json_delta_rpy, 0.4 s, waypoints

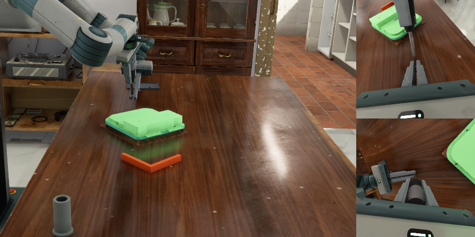R 479 -32 137, 4 50 -87, -36 -80 -48, 35. L 487 39 37, -8 -73 -68, -99 11 0, 7. Base. Camera 544 -1973 654, 6 94 -33, 100 -5 4

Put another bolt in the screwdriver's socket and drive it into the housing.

{"right": {"position": {"x": 18.9, "y": -111.9, "z": 72.0}, "rotation": {"roll": -8.1, "pitch": 0.8, "yaw": 0.0}, "grip": 0.20}, "left": {"position": {"x": -0.2, "y": 134.6, "z": 9.6}, "rotation": {"roll": 25.4, "pitch": 1.1, "yaw": 10.2}, "grip": 0.12}, "base": {"forward": 0.1, "left": 0.1, "turn_left": 0.0}}
